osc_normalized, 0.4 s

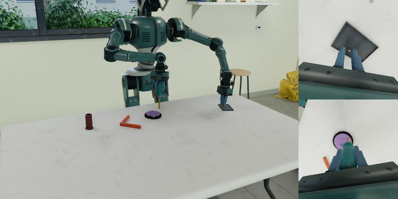R 411 -92 935, 0 0 -100, 63 77 0, 33. L 462 393 789, 0 -1 -100, 100 3 0, 18. Base. Camera 1942 -876 1491, -85 40 -34, 42 91 1

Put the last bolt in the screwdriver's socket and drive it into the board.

[0.000, 0.000, 0.000, 0.000, 0.000, 0.000, 0.72, 0.003, 0.004, -0.063, 0.000, 0.000, 0.000, 0.68, 0.000, 0.000, 0.000]
